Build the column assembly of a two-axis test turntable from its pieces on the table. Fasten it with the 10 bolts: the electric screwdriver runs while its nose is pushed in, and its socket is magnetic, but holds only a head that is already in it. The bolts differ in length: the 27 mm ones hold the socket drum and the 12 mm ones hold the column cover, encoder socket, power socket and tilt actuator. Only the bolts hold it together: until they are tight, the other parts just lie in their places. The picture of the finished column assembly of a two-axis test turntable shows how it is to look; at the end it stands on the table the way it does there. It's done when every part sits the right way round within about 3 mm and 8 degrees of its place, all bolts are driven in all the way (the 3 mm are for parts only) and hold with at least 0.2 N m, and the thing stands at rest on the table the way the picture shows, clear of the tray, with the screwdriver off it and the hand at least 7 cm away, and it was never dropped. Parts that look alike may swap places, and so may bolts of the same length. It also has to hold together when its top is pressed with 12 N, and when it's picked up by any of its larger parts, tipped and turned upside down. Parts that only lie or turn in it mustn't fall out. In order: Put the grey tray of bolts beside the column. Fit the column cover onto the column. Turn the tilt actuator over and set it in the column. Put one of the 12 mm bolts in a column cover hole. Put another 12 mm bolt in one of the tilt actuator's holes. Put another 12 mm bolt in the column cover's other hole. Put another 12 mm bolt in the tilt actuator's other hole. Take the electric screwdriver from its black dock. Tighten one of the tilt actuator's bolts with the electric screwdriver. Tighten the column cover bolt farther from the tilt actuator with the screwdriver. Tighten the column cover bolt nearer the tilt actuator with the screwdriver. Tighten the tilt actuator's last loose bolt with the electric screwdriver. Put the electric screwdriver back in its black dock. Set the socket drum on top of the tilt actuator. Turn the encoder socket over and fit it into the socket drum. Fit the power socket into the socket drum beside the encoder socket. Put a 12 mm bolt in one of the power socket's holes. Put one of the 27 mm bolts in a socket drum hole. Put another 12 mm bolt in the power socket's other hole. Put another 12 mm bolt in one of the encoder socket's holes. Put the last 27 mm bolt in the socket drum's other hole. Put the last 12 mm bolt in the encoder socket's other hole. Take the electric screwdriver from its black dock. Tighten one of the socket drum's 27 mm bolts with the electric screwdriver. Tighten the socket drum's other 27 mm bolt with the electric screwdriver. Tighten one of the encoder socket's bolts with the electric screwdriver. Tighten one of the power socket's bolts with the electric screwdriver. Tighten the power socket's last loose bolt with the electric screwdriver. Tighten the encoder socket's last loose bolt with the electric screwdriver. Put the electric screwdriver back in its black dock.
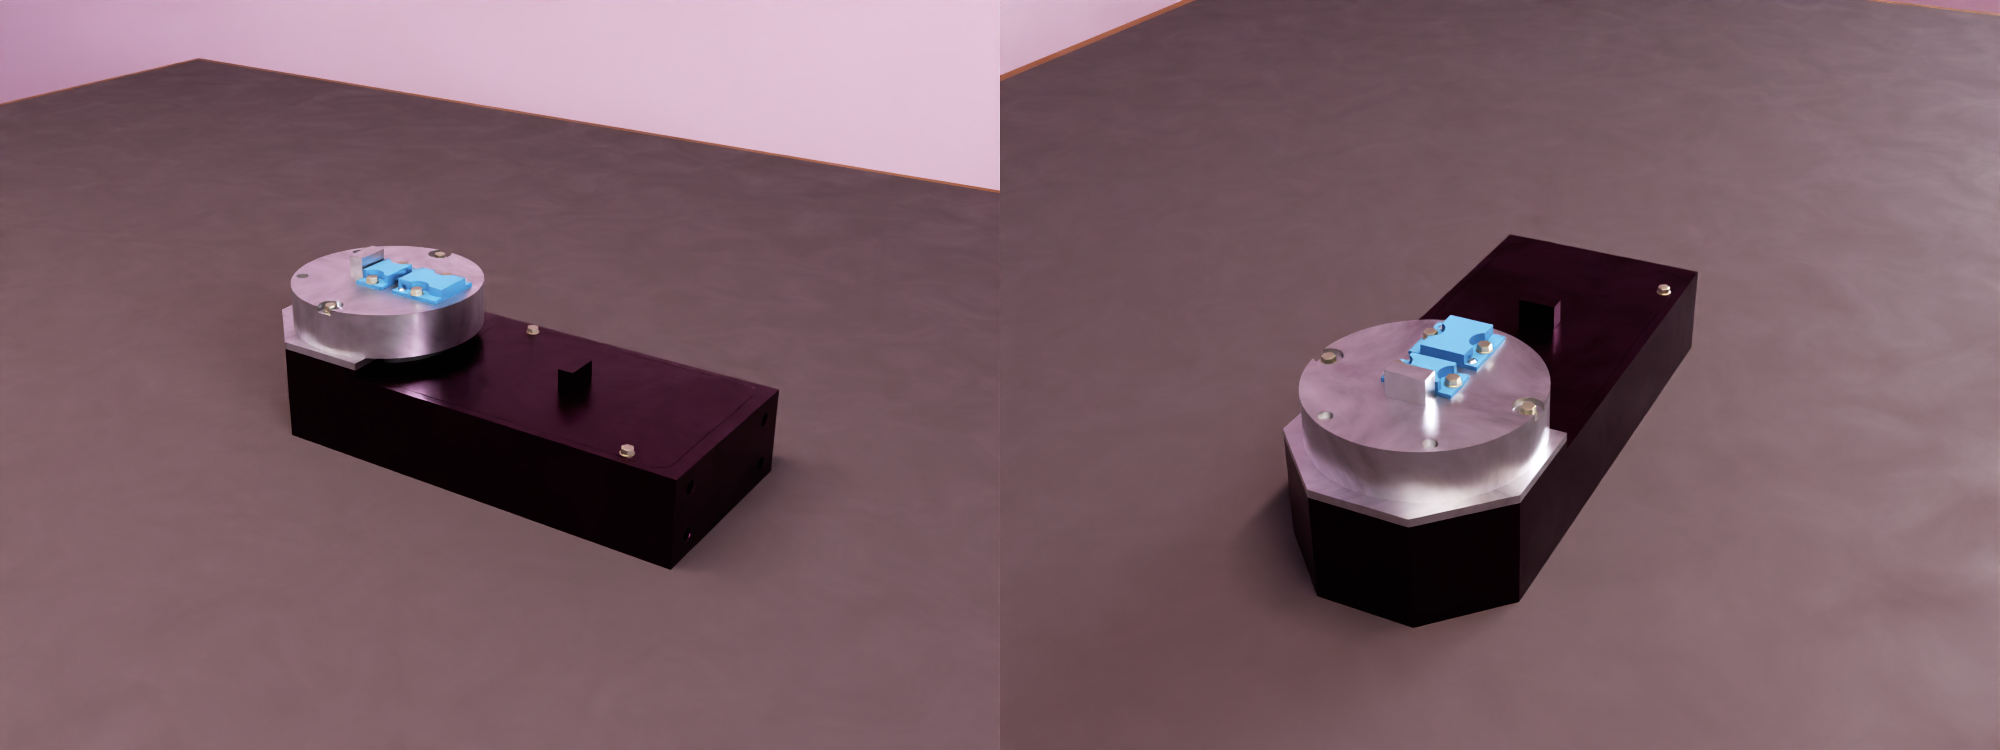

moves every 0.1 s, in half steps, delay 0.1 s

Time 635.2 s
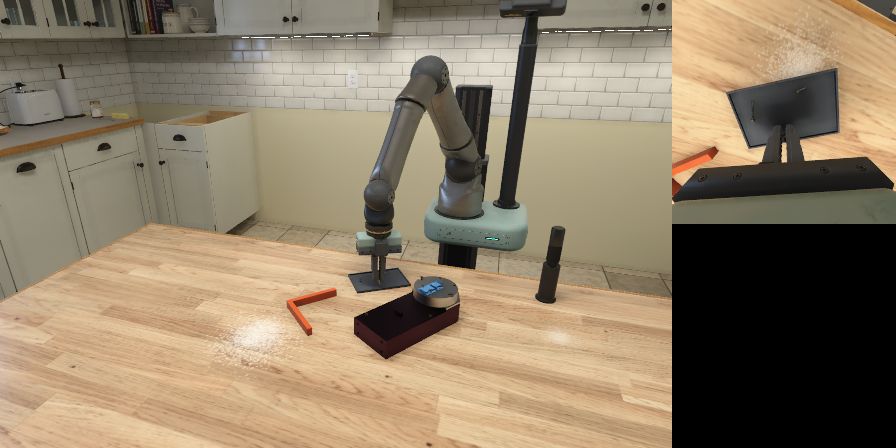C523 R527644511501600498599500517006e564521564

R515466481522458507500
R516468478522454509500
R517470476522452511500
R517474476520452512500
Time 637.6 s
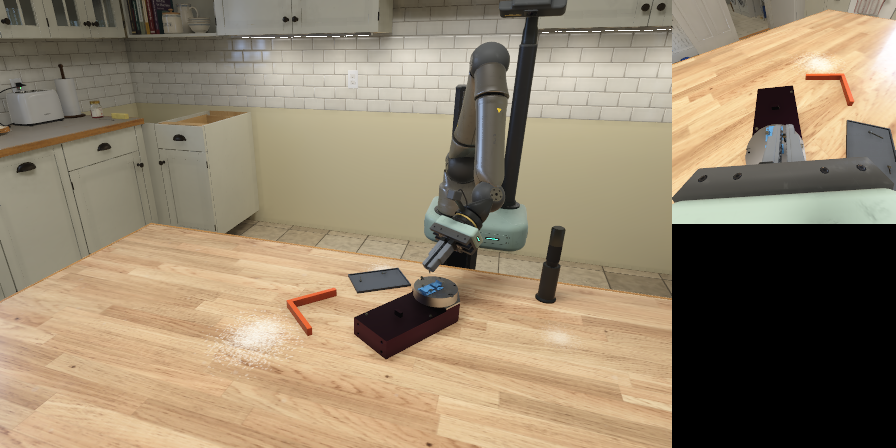C523 R553620478435552445435499576006e599514559

R520506481488468513500
R518508482489470510500
R514512484492476506500
R512516489494482505500
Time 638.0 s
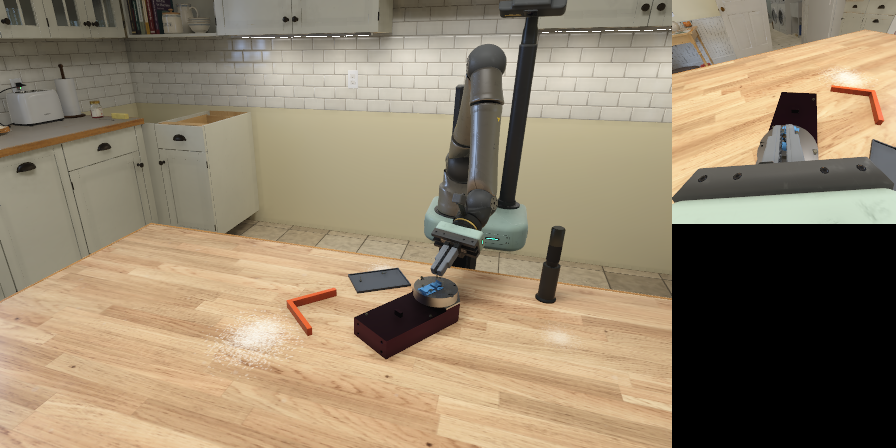C523 R556621474444544430422499562006e596516556

R506514495495490503500
R502510499498496501500
R500508500
R500508500
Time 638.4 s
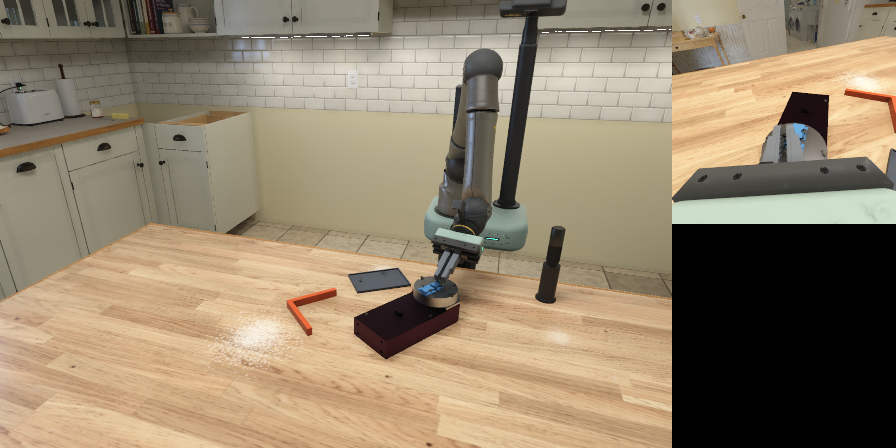C523 R558624473448541425418499557006e594518554

hold
hold
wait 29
R500502500
R500504500
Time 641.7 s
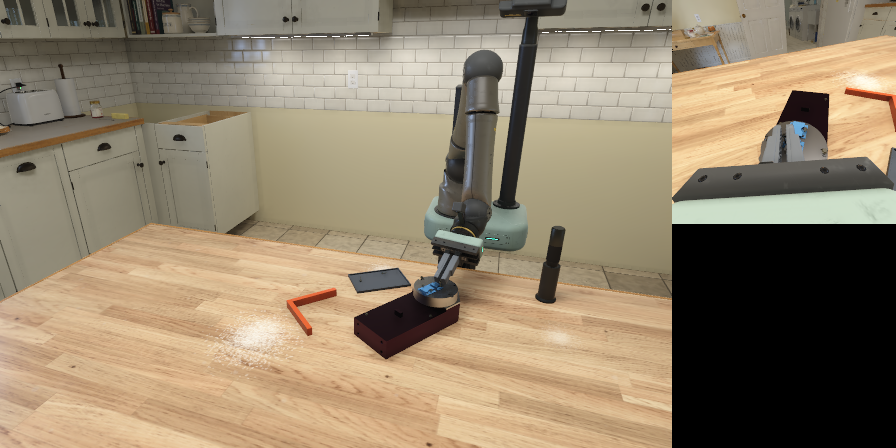C523 R558625473448541425418499557006e594519553

R502506499500498500500
hold
R499504498
hold
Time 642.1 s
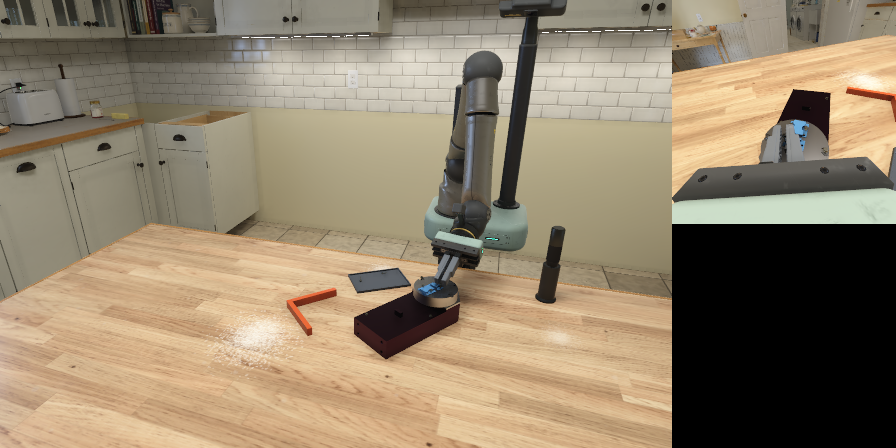C523 R558626473449541425417499556006e594520552

R496502497
hold
hold
R499502503498500501500
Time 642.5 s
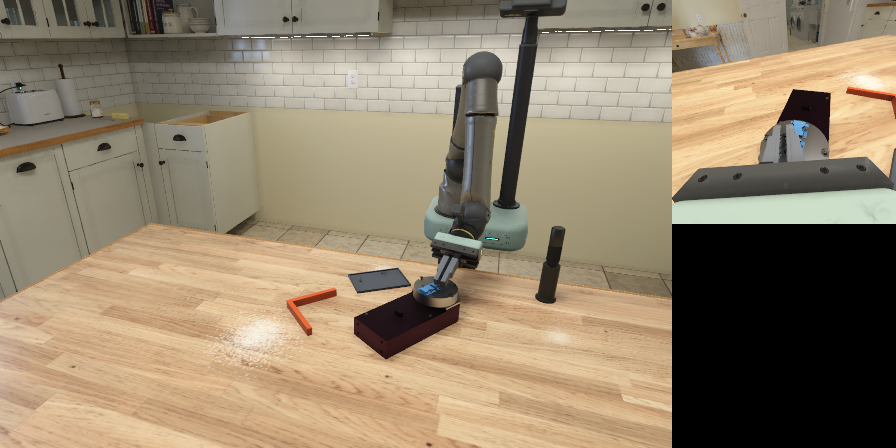C523 R557626473449541425417499556006e593520552

hold
R502500504497500504500
R503500501496500505500
R502500499494500505500
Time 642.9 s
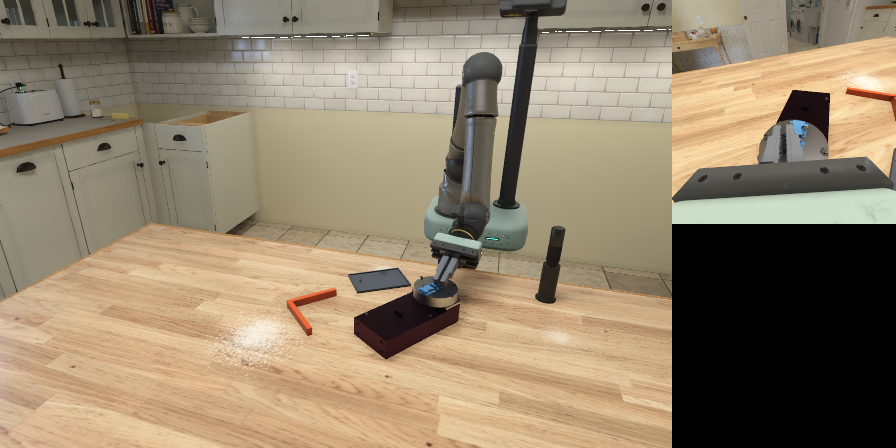C523 R558627473448538424417499556006e594521551

R500500500492500506500
R501502502489500505500
R501502502493500504500
hold
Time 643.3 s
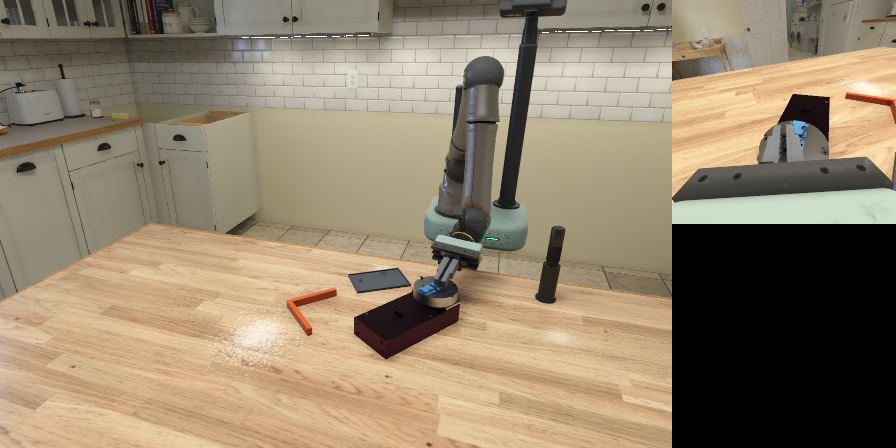C523 R558627473446531422417499556006e593523548

hold
hold
hold
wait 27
R500500500500500500514
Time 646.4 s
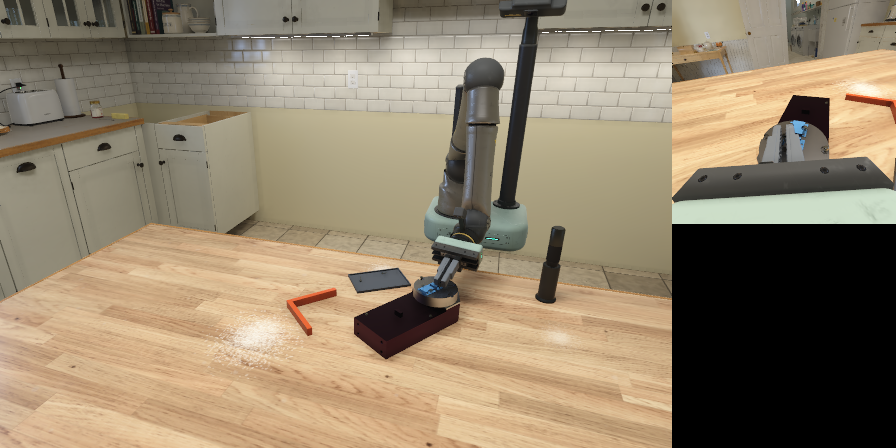C523 R558627473446531422417499556006e593523548

R500500500500500500506
hold
hold
hold
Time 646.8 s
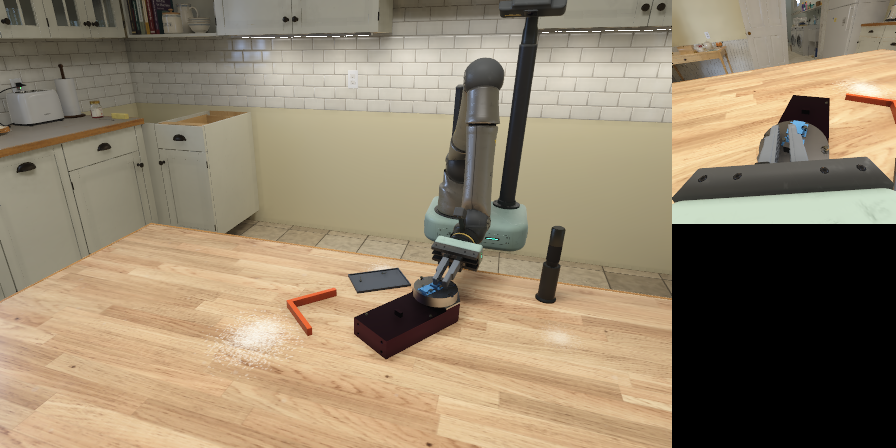C523 R558627473446531422417499556012e593523548

hold
hold
hold
hold
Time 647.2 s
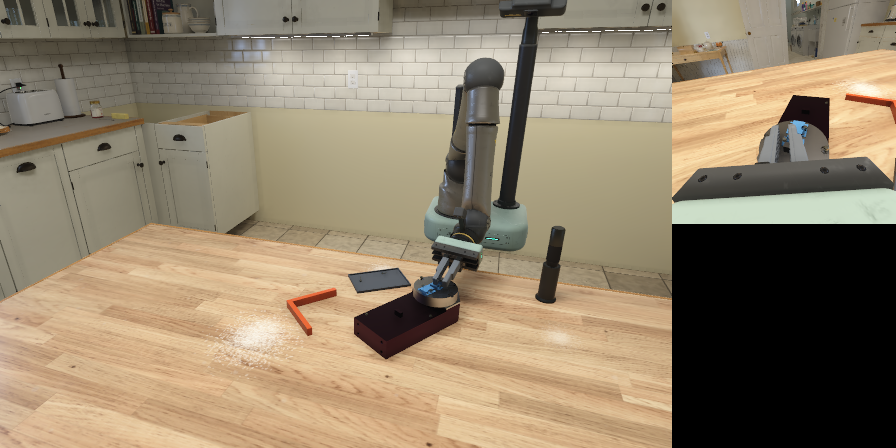C523 R558627473446531422417499556012e593523548

hold
hold
hold
hold
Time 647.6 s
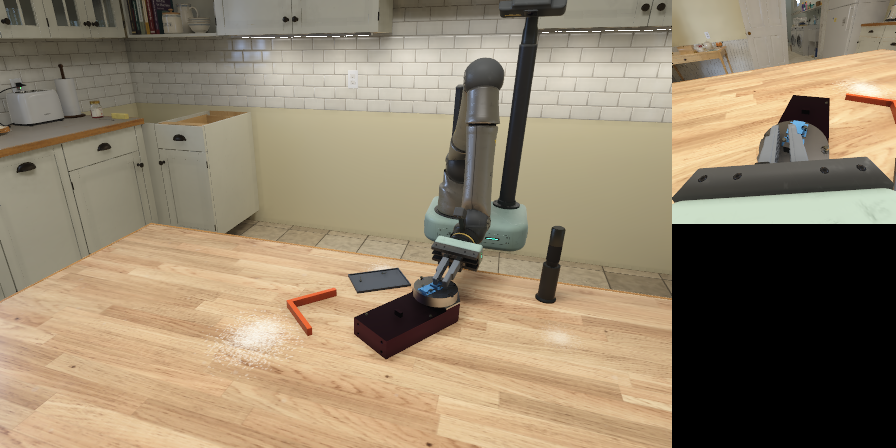C523 R558627473446531422417499556012e593523548

hold
hold
hold
hold
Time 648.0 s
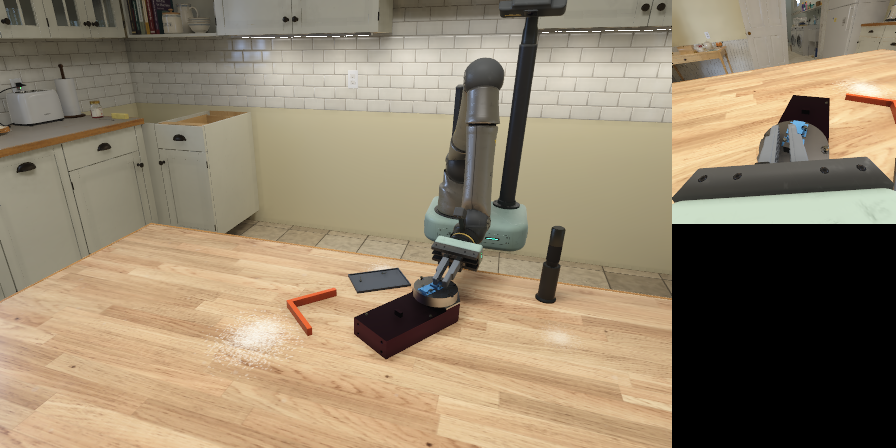C523 R558627473446531422417499556012e593523548

hold
hold
hold
hold
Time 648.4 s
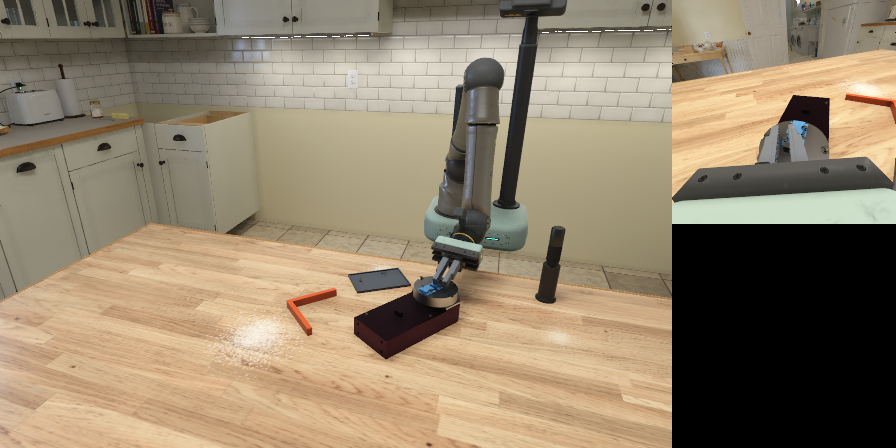C523 R558627473446531422417499556012e593523548

hold
hold
hold
hold
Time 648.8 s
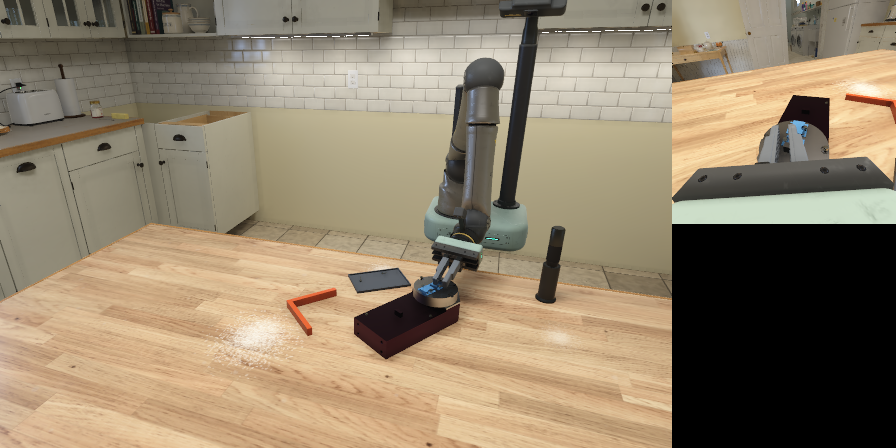C523 R558627473446531422417499556012e593523548

hold
hold
hold
hold
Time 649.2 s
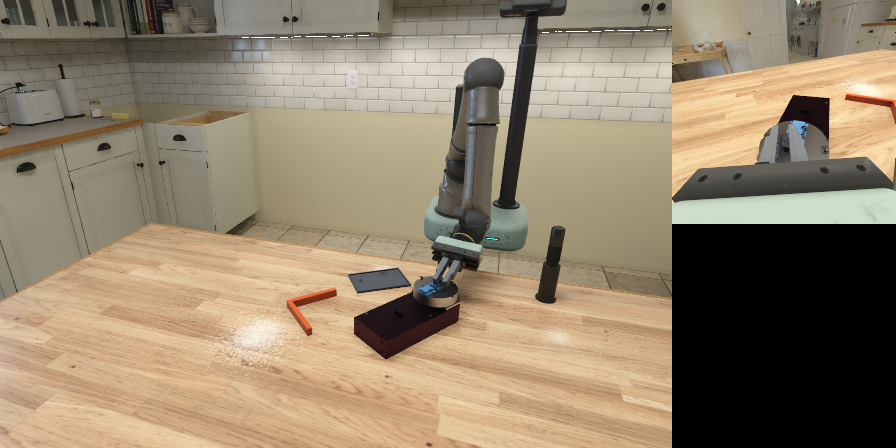C523 R558627473446531422417499556012e593523548

hold
hold
hold
hold
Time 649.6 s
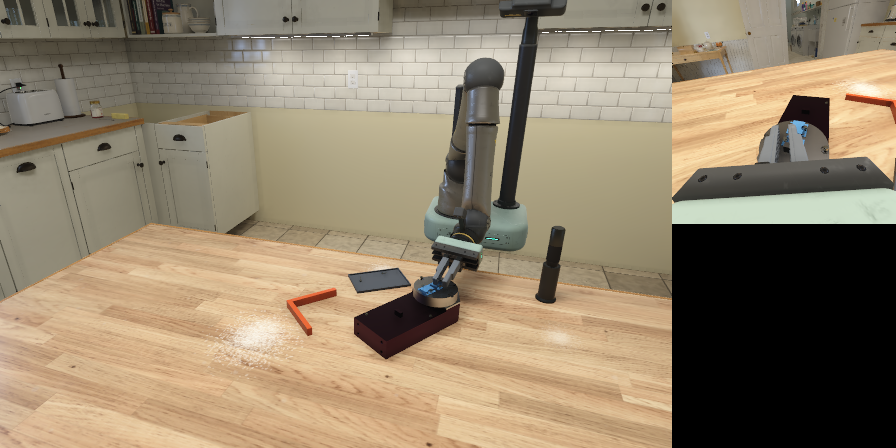C523 R558627473446531422417499556012e593523548

hold
hold
hold
hold
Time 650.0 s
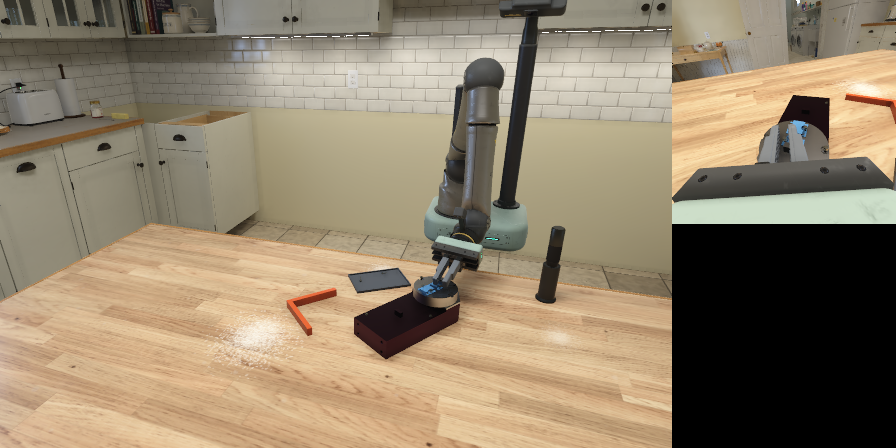C523 R558627473446531422417499556012e593523548

hold
hold
hold
hold
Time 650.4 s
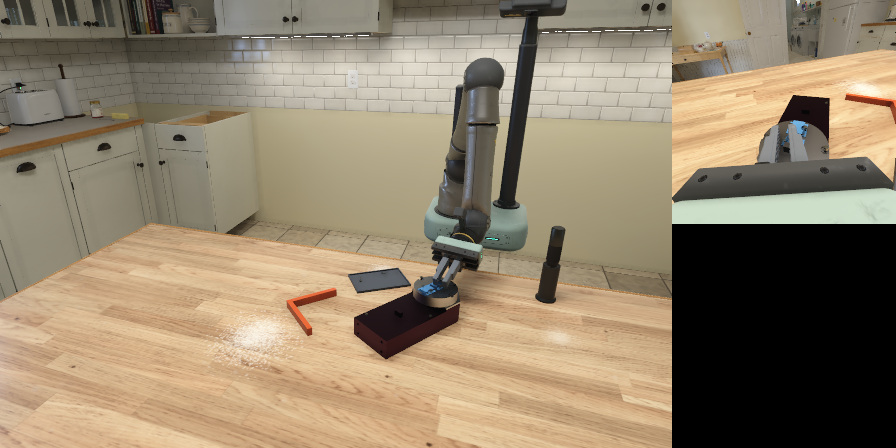C523 R558627473446531422417499556012e593523548

hold
hold
hold
hold
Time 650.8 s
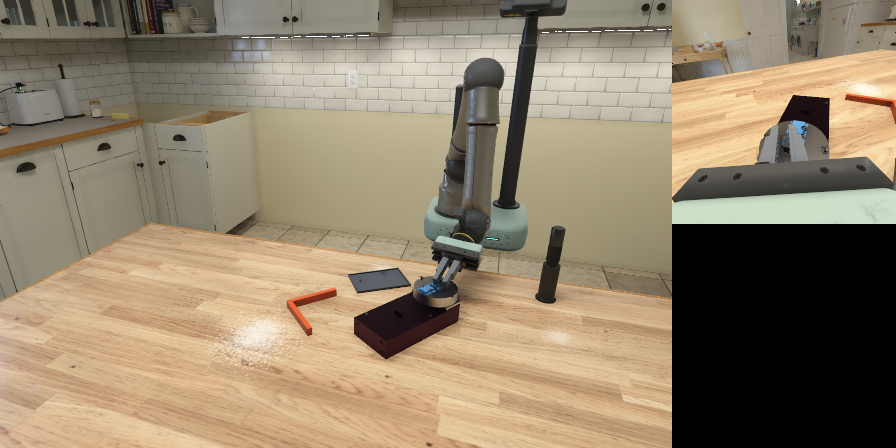C523 R558627473446531422417499556012e593523548

hold
hold
hold
hold
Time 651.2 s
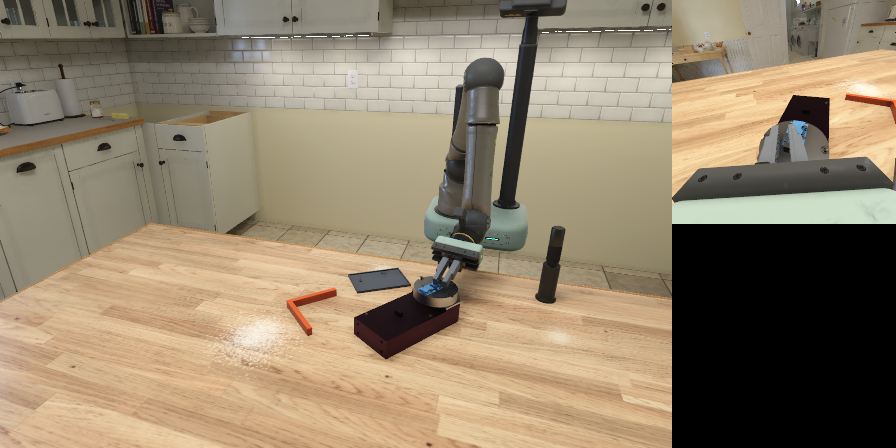C523 R558627473446531422417499556012e593523548

hold
hold
hold
hold
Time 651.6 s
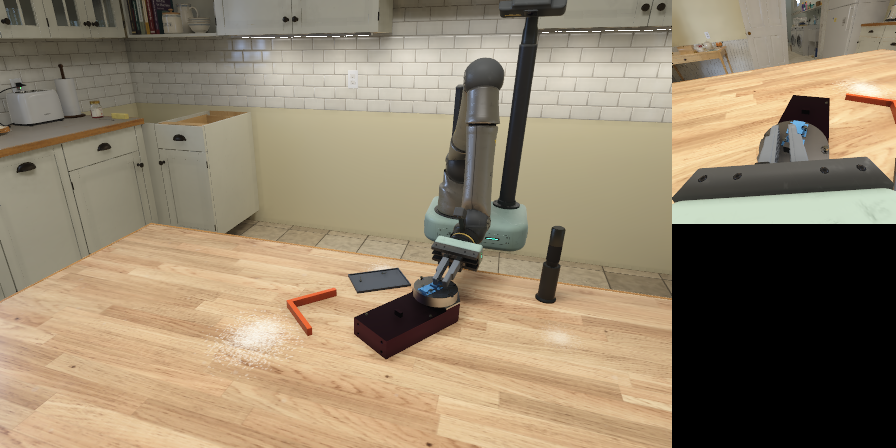C523 R558627473446531422417499556012e593523548

hold
hold
hold
hold
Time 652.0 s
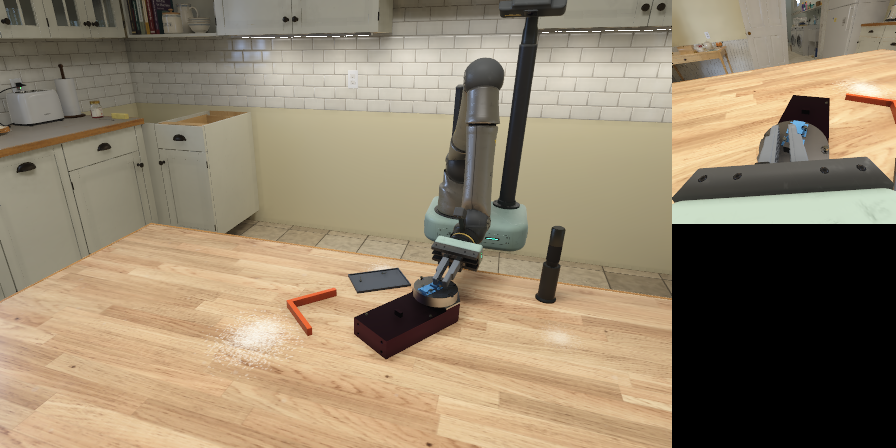C523 R558627473446531422417499556012e593523548

hold
R501498502
R502494504
R504486507502500499500
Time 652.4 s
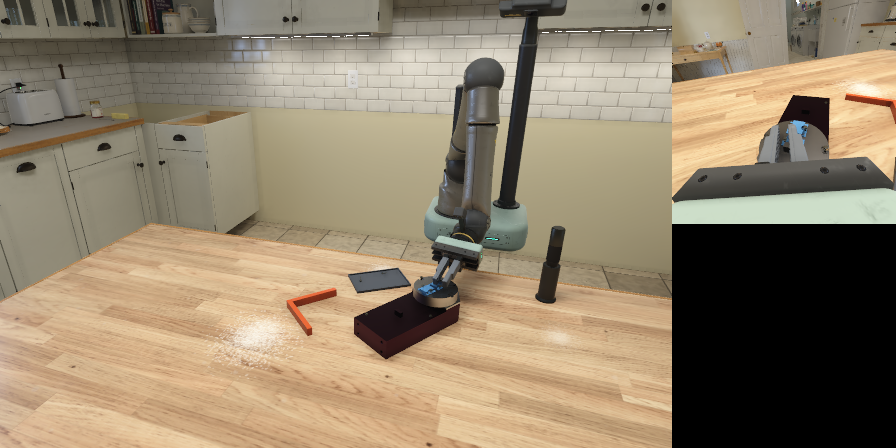C523 R558626474446531422417499556012e594523548

R502478513505500497500
R498472519512500492500
R491468522519500488500
R484468526524500486500
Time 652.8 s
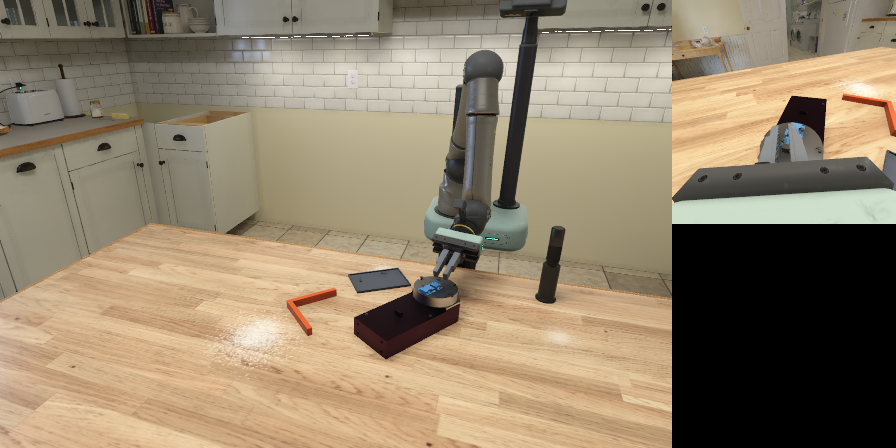C523 R557620477448541425417498556012e595515559

R480472531527502482500
R475476531528500481500
R473482530530498480500
R473488530528498481500
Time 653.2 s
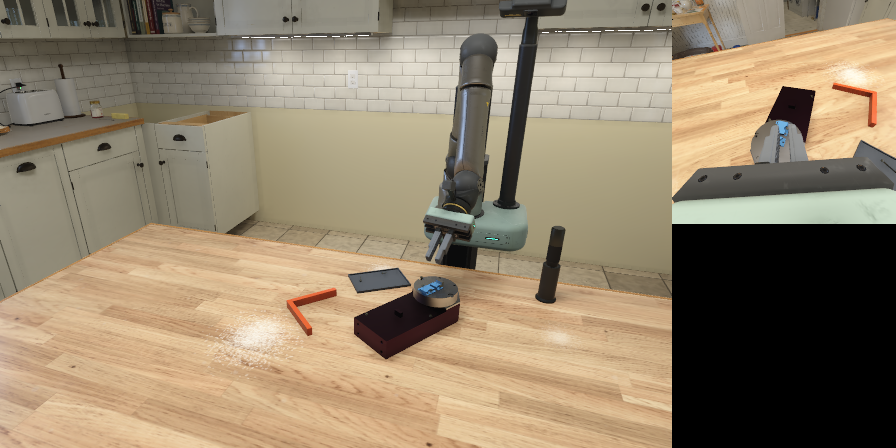C523 R552615484456563436417498556012e595507574

R477492525525498483500
R481498521522496486500
R483500515519494488500
R483502515519492488500
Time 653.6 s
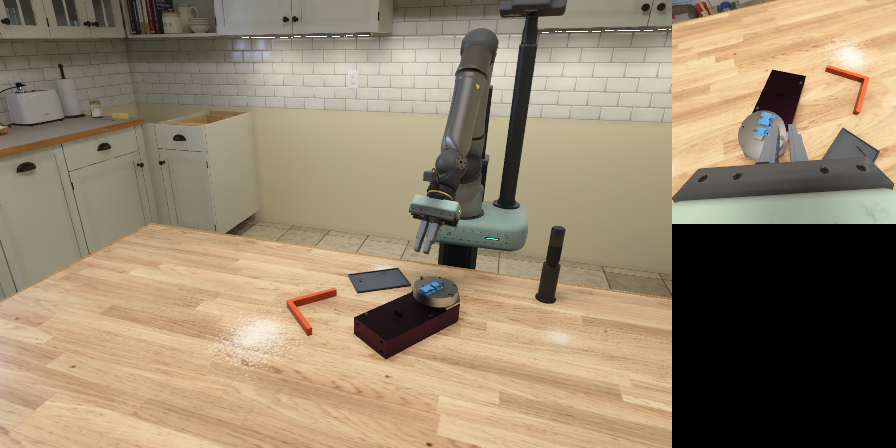C523 R548614489466577446415499552012e601506576

R480502517520492487500
R473504523525490487500
R467508528531488486500
R462514531537486484500
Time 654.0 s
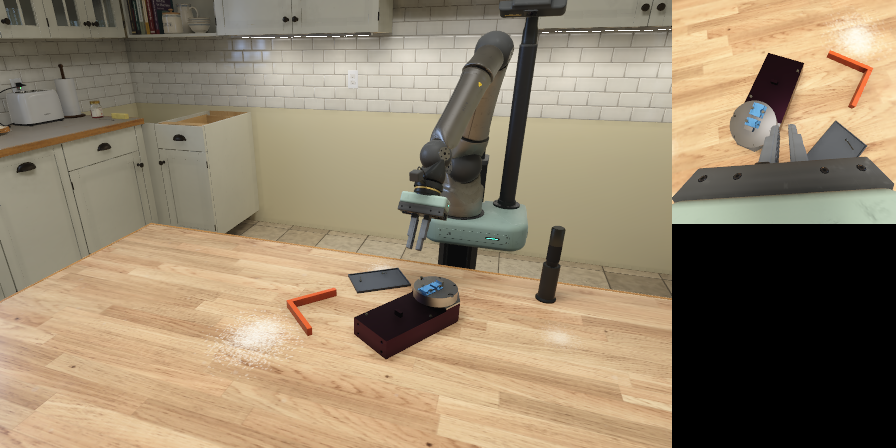C523 R542614493479589460411499545012e606509568

R459518534540482482500
R454524537541478484500
R452530538542476485500
R448538540538472487500
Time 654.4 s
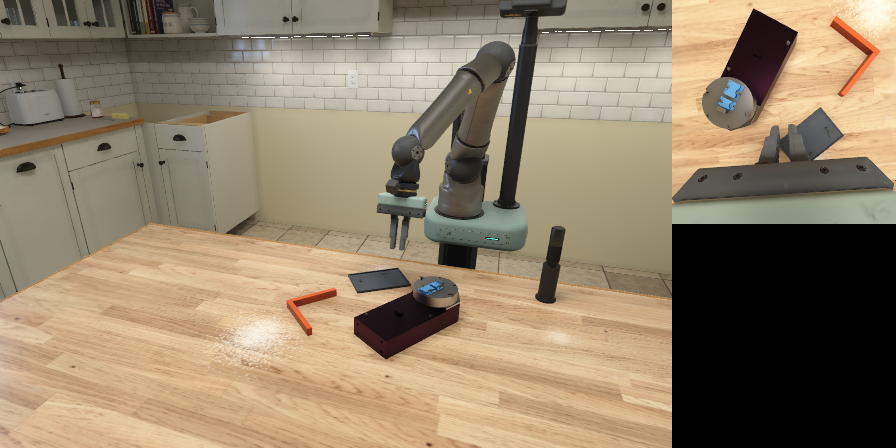C523 R534619500493598484405498531012e600518554

R445548542533470490500
R444560540522468495500
R450570534513468498500e467550452
R459572530506472499500
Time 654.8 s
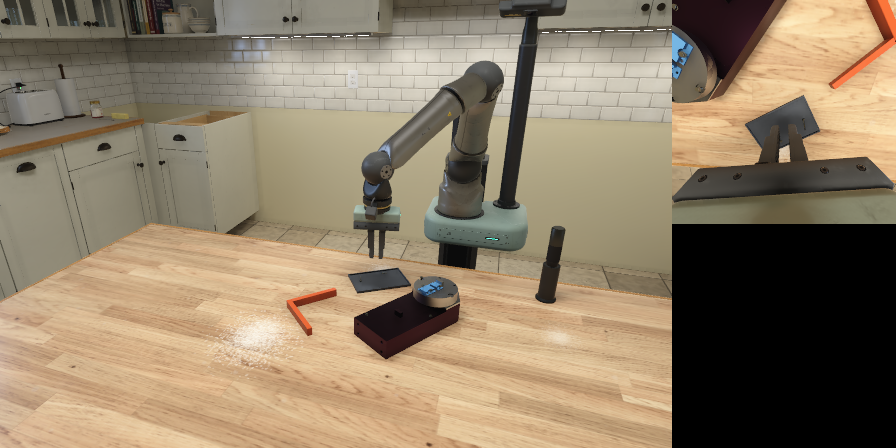C523 R520633510500600505400500505012e590529542

R470570520503478501500
R479554515500486500500
R490538507498492501500
R496524502
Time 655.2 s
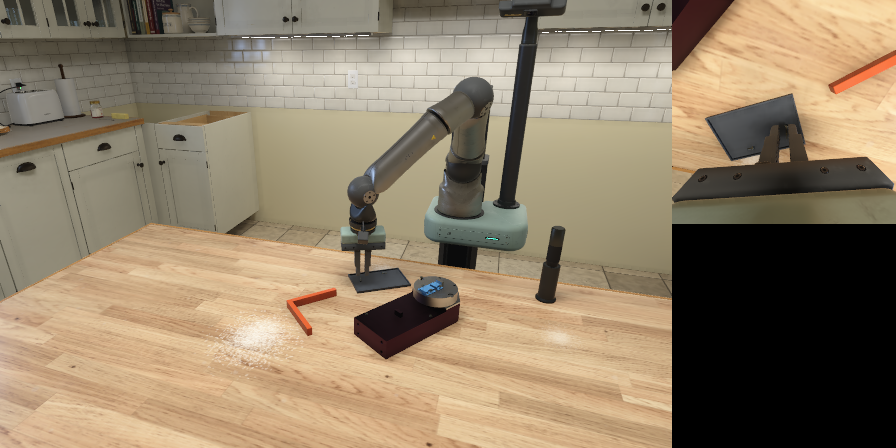C523 R516644513500600507400500493012e584535538

R498512501500498500500
R499506498
hold
hold
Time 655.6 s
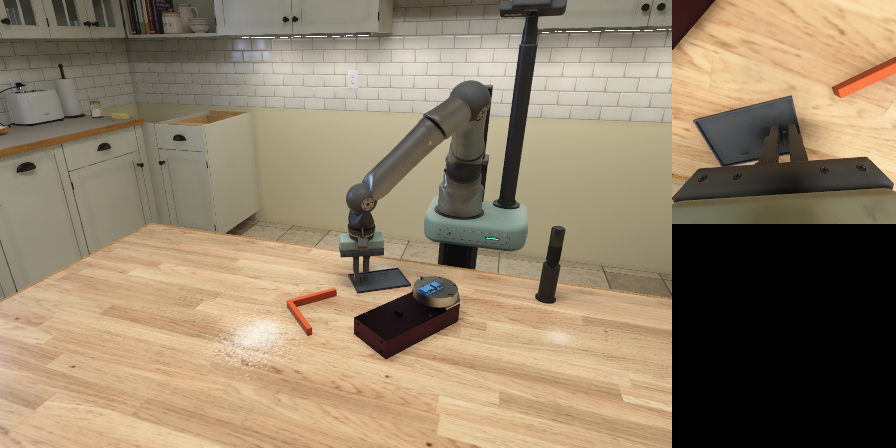C523 R515647513500600506400500491012e583536537

hold
hold
hold
hold
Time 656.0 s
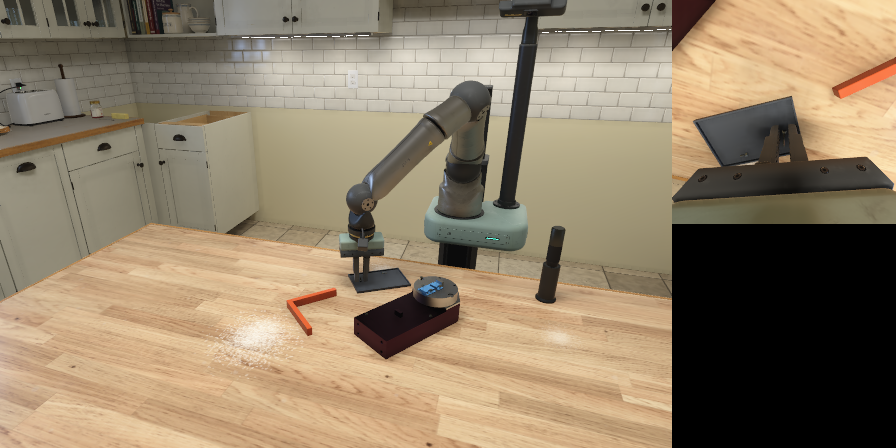C523 R515647513499600506400500491012e583536537

hold
hold
hold
hold
